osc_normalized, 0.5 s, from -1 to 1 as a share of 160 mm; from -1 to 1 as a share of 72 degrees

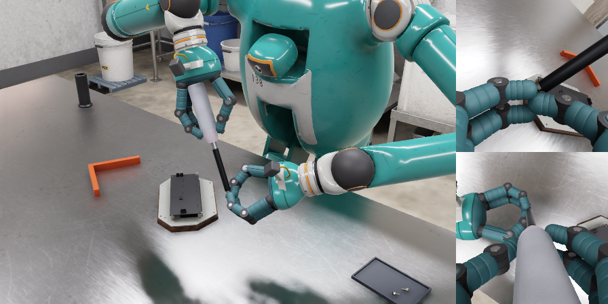R 466 95 242, 12 40 -91, 42 -85 -32, 18, tips 0 -17 143, 12 19 145, -12 16 145. L 479 148 119, 43 -82 -38, -64 -58 51, 0, tips 0 5 128, 12 -4 130, -12 -4 130. Base. Camera 1029 642 608, -66 -59 -47, -66 75 -1

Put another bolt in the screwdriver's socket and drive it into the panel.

[0.000, 0.000, 0.000, 0.000, 0.000, 0.000, 0.94, 0.000, 0.000, 0.000, 0.000, 0.000, 0.000, 0.000, 0.000, 0.000, -0.006, 0.008, 0.002, 0.000, 0.000, 0.000, 1.00, 0.000, 0.000, 0.000, 0.000, 0.000, 0.000, 0.000, 0.000, 0.000, 0.000, 0.000, 0.000]
